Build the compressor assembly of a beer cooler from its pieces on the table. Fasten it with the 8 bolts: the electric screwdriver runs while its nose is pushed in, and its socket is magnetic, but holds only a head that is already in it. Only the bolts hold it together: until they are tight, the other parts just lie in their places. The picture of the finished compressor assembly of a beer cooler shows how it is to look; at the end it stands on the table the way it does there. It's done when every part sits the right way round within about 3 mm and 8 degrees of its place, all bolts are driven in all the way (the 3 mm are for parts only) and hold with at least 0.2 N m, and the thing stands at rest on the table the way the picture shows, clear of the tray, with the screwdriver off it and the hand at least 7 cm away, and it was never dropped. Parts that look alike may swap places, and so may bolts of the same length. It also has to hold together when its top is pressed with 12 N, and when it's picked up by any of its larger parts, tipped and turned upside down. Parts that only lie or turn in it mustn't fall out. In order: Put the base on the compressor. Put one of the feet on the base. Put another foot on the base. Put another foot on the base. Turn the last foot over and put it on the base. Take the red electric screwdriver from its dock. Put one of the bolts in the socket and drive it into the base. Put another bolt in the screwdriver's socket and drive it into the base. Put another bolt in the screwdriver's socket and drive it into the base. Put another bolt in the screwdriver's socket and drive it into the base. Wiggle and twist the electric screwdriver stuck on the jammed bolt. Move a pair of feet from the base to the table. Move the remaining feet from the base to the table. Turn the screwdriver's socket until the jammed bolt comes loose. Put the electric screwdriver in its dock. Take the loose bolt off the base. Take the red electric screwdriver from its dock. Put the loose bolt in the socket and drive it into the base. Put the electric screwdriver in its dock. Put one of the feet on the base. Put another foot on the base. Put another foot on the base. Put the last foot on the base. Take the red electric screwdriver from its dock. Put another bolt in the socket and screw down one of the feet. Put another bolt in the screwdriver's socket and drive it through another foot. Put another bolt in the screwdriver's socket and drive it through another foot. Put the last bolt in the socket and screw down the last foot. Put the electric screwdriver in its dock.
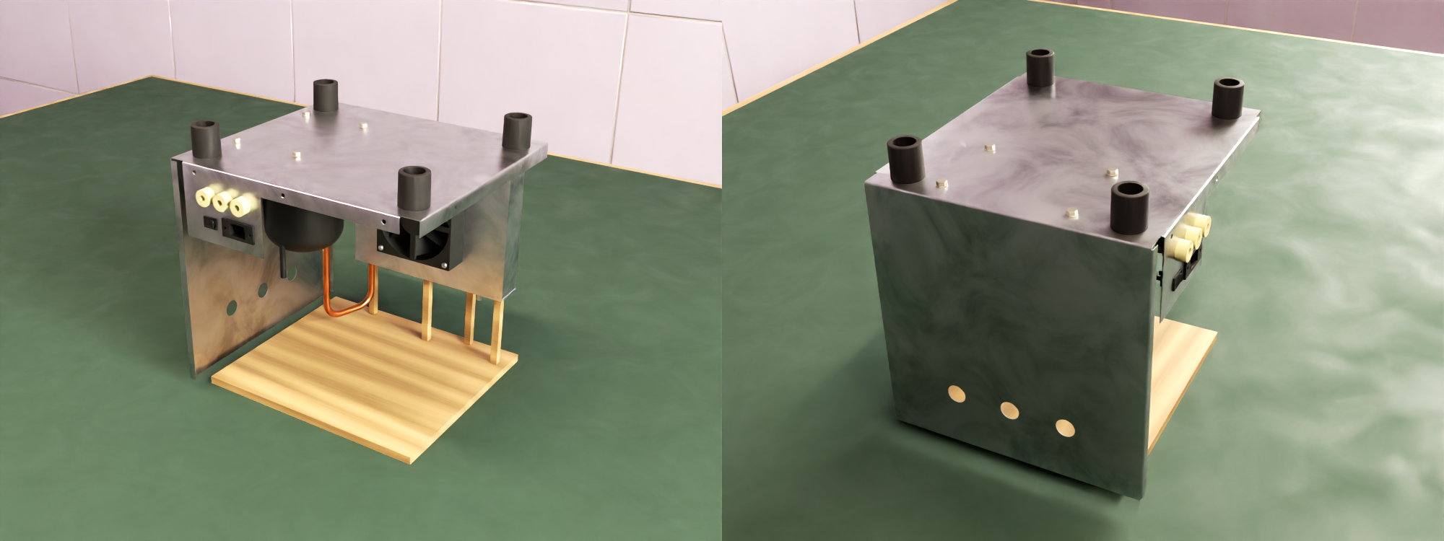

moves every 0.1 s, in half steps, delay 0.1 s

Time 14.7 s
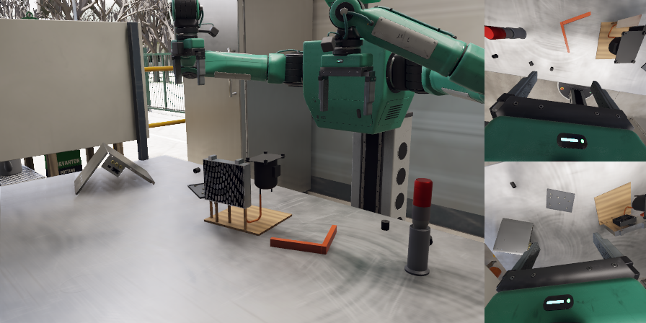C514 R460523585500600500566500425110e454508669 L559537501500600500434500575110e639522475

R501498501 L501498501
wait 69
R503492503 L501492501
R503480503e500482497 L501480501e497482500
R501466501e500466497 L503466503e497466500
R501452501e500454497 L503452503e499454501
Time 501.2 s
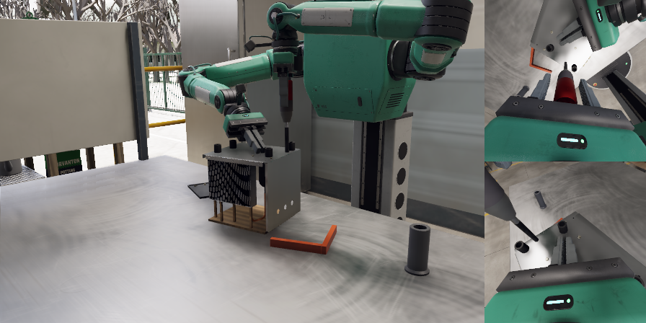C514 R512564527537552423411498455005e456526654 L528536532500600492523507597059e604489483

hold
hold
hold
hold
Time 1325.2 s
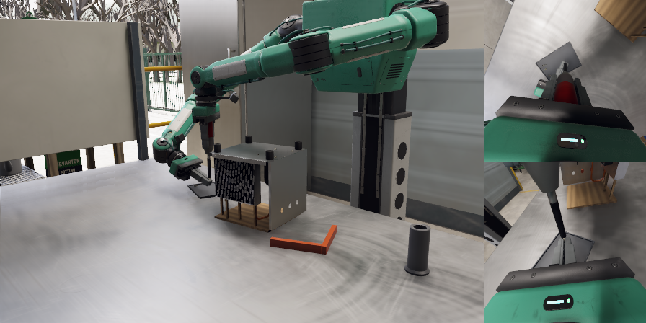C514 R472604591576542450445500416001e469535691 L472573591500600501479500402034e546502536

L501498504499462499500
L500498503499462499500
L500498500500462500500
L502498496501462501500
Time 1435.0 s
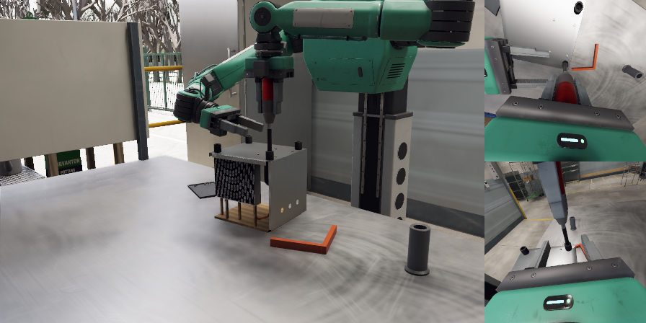C514 R508549517581524446445500417064e469529639 L516537511500600500582500442034e604488481

R501498501 L501500501
hold
hold
hold
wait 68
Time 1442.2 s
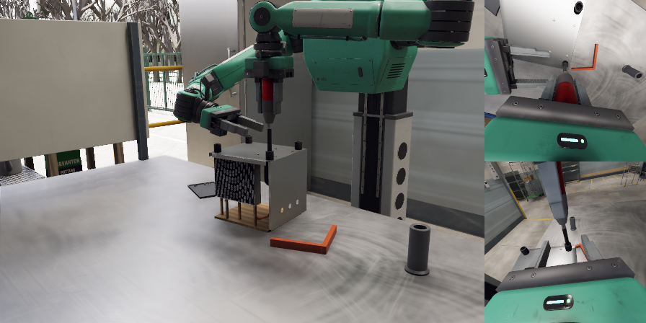C514 R508549517581524446445500417064e469529639 L516537511500600500582500442034e604488481

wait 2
R501504501 L501504501
R501508501 L501510501
R501508501 L501510501
R501502501
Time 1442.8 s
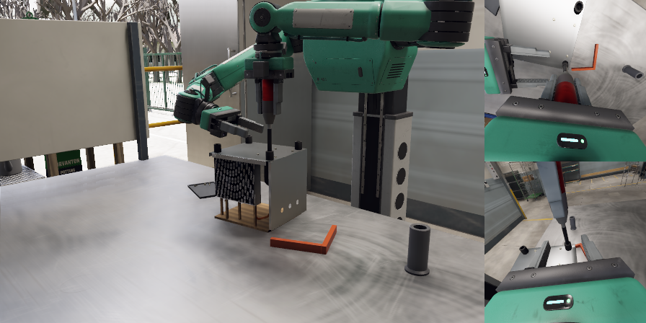C514 R508550517581524446445500417064e469530639 L516538511500600500582500442034e604489481

hold
hold
hold
hold
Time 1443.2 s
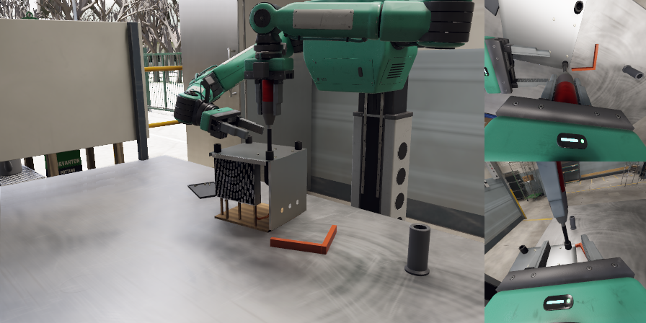C514 R508550517581524446445500417064e469530639 L516538511500600500582500442034e604489481

hold
hold
hold
hold
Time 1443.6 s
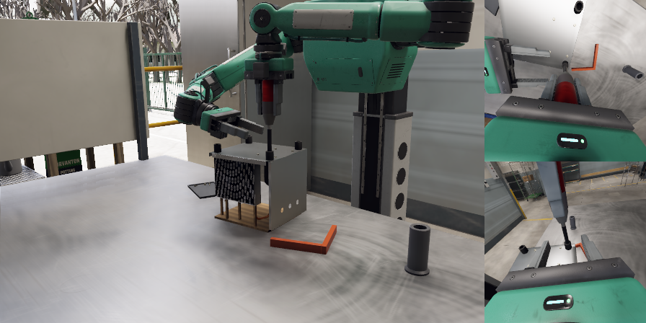C514 R508550517581524446445500417064e469530639 L516538511500600500582500442034e604489481

hold
hold
hold
hold
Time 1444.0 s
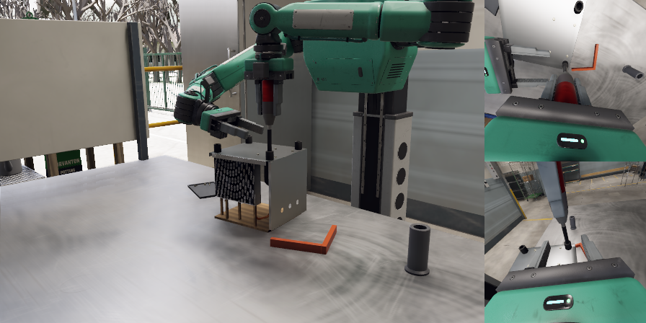C514 R508550517581524446445500417064e469530639 L516538511500600500582500442034e604489481

hold
hold
hold
hold
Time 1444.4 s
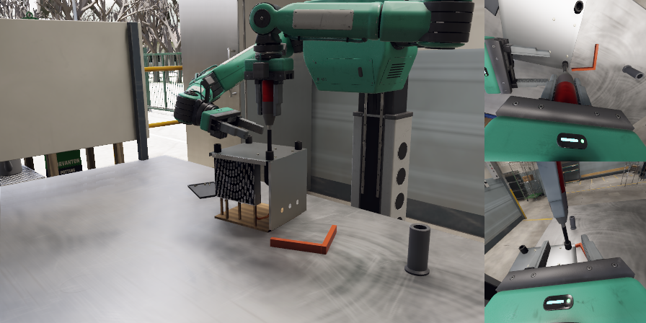C514 R508550517581524446445500417064e469530639 L516538511500600500582500442034e604489481

hold
L501506501
hold
L501506501
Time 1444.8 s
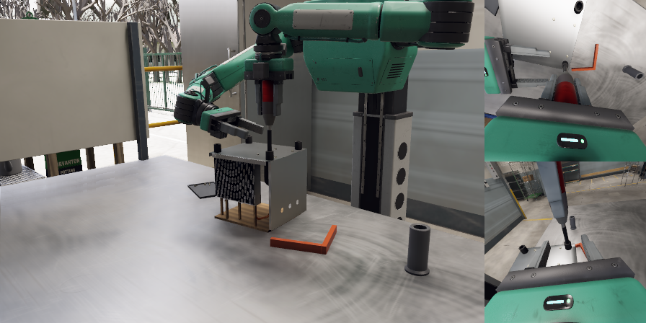C514 R508550517581524446445500417064e469530639 L516539511500600500582500442034e604489481

L501508501
hold
hold
hold
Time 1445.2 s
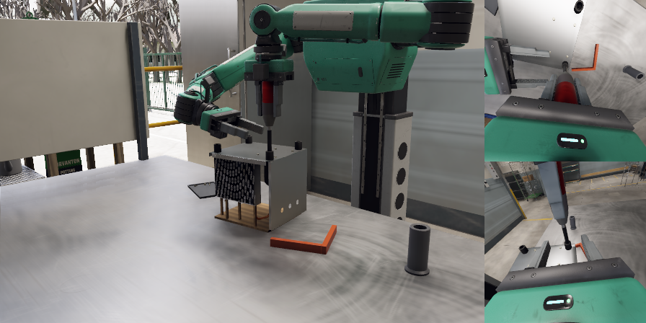C514 R508550517581524446445500417064e469530639 L516539511500600500582500442034e604489481

hold
hold
hold
hold
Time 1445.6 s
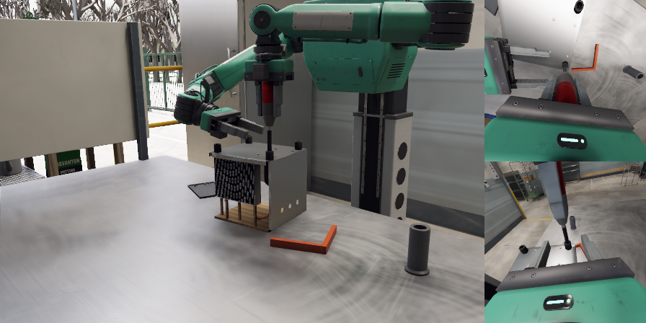C514 R508550517581524446445500417064e469530639 L516539511500600500582500442034e604489481

hold
Le497522503
L501506501
hold
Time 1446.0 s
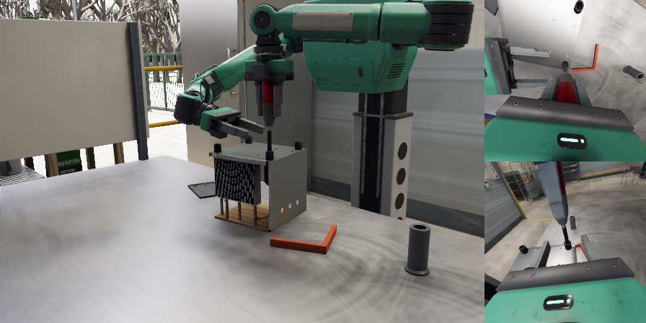C514 R508550517581524446445500417064e469530639 L516539511500600500582500442034e604491481

hold
hold
L501506501
hold
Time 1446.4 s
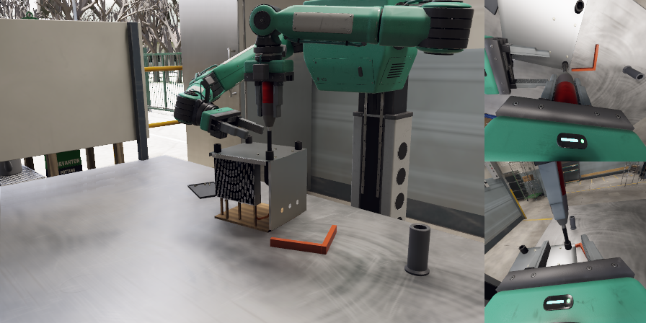C514 R508550517581524446445500417064e469530639 L516539511500600500582500443034e604491481

hold
L501506501
hold
hold
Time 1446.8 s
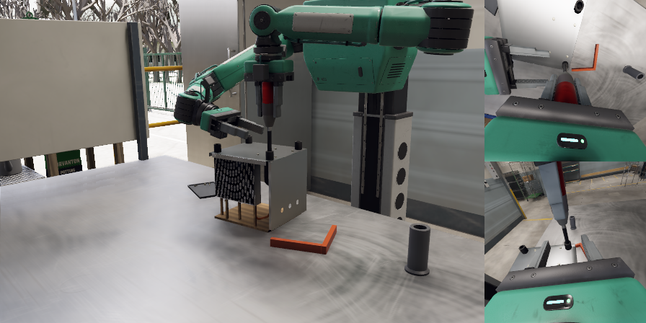C514 R508550517581524446445500417064e469530639 L516540511500600500582500442034e604492481

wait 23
L501508501
hold
hold
hold
hold
hold
hold
hold
hold
hold
hold
hold
hold
hold
hold
hold
hold
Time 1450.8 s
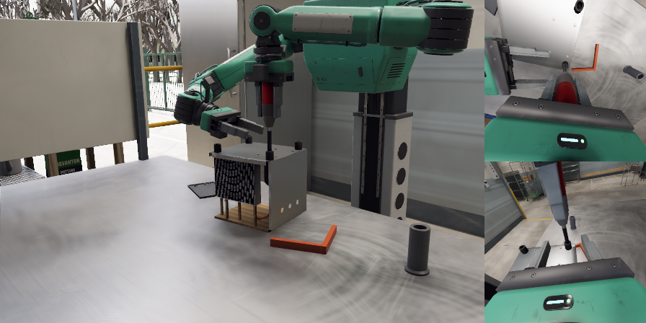C514 R508550517581524446445500417064e469530639 L516540511500600500582500442034e604492481

hold
L501504501
L501502501
L501498501
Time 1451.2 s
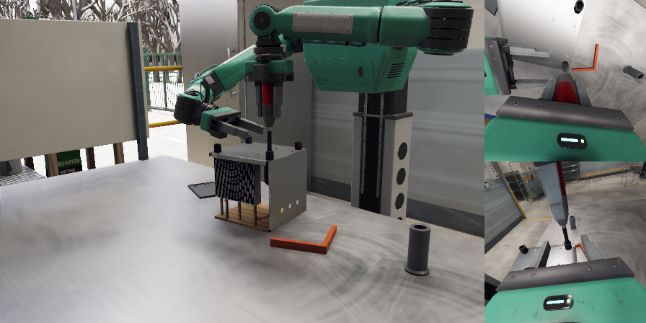C514 R508550517581524446445500417064e469530639 L516539511500600500582500442034e604491481

L501494501
L501492504
L501492504
L500490503
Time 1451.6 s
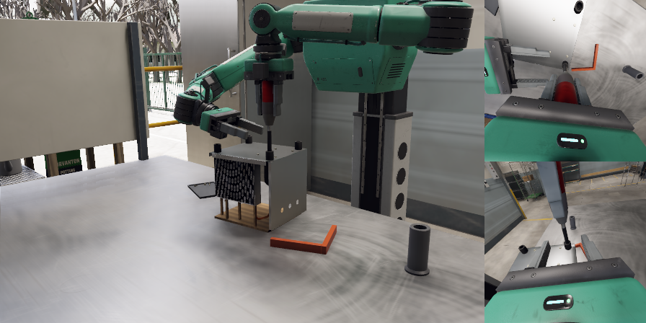C514 R507550517581524446445500417064e469530639 L516539511500600500582499442034e604491481

hold
L503490503
hold
L501496501
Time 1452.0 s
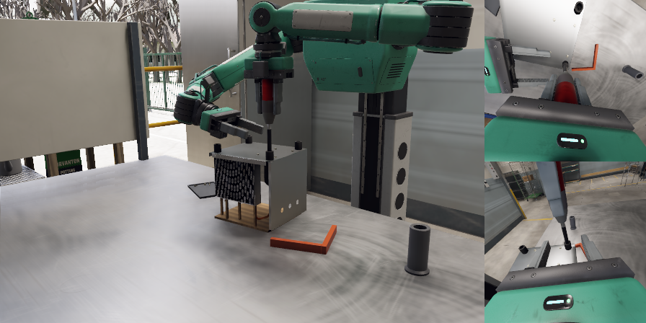C514 R508550517581524446445500417064e469530639 L516538511500600500582500442034e604491481

hold
R501496501 L501496501
R503486503 L503486503
R503474503e502478496 L503472503e496476501
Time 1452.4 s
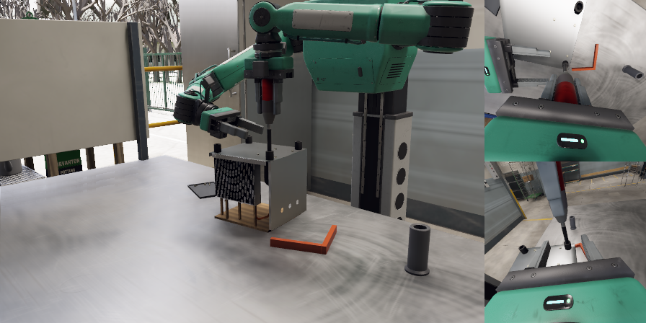C514 R508549517581524446445500417064e469529639 L516537511500600500582500442034e604490481

R500468503e503468495 L500464503
R500474503 L500472503
R503492503 L503490503
hold
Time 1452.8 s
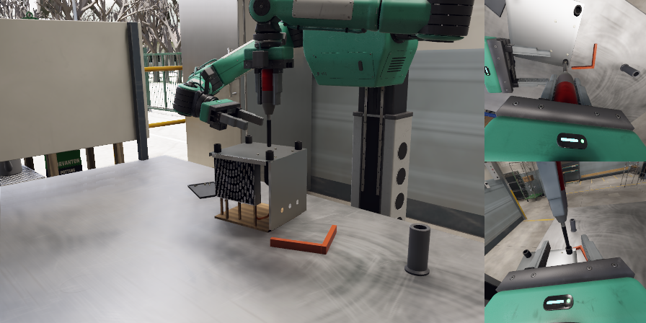C514 R508545517581524446445500417064e469525639 L516532512500600500582500442034e604486481

hold
L501496501
hold
hold
hold
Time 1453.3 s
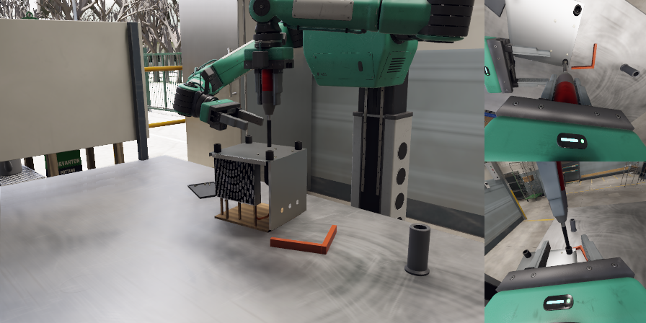C514 R507545517581524446445500417064e469525639 L516532511500600500582500442034e604485481

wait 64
R497496505 L501490501
R492492509 L501482501
R484486515 L503478503
R476482521 L503480503
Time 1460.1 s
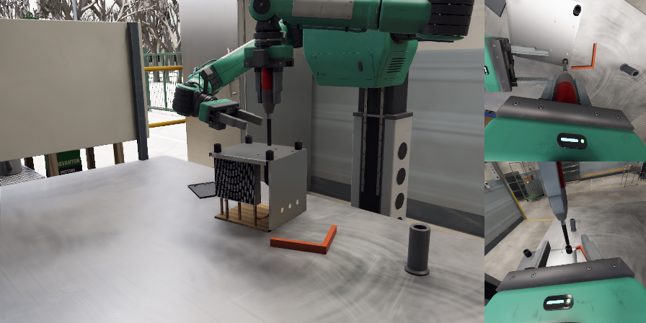C514 R506544518581524446445500417064e468524641 L516530511500600500582500442034e604484481

R472480525 L503486503
R469482528503502500500
R471486531506506500500
R474490537510510502500
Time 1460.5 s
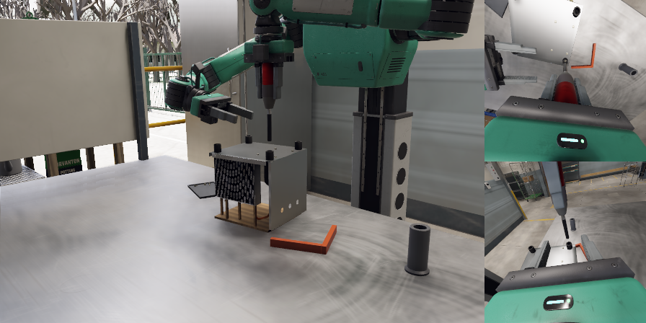C514 R499540523580525446444501417064e465522647 L516528511500600500582500442034e604484481

R476494545517514504500
R474498552521520505500
R474500558524524506500
R472504565525524504500
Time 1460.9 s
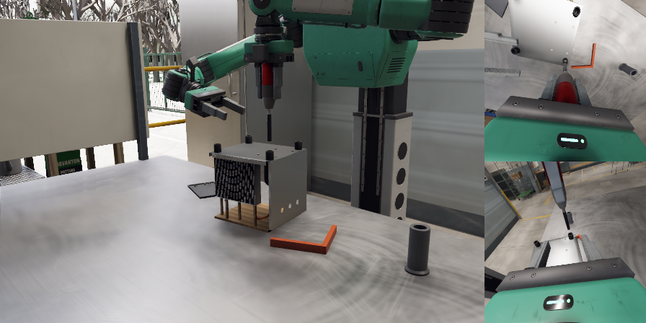C514 R494540533572535440434509426064e460515661 L516529511500600500582500442034e604484481

R471510566528524504500e481448568
R472518565528526504500 L501496501
R472526562527524506500
R475534560527524506460
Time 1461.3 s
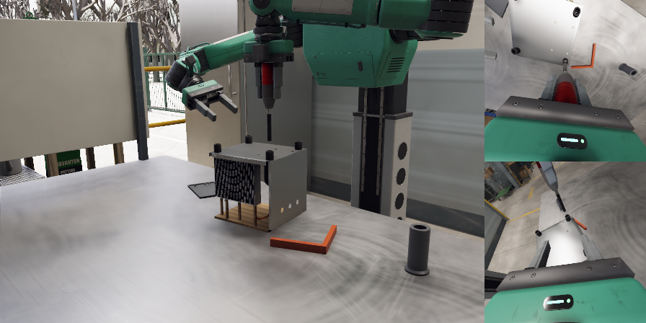C514 R487543547558549436420520443064e456504676 L516528511500600500582500442034e604484481

R476540554527524506460
R476548551528524504466
R475550550528524504500
R475550550527526506500e498468518
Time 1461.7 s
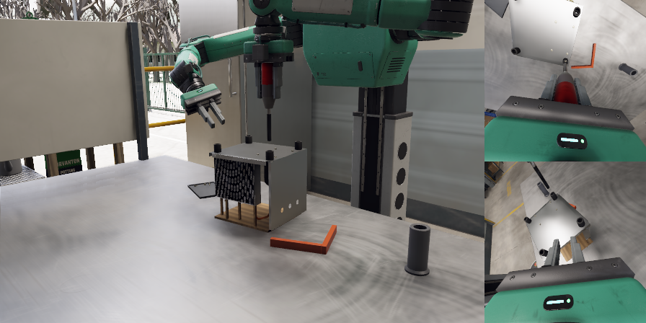C514 R481553558545564438411527464020e456498684 L516528511500600500582500442034e604484481

R476552551528526507500
R479554554529526506500
R480554556528526504500
R478550557527526506500
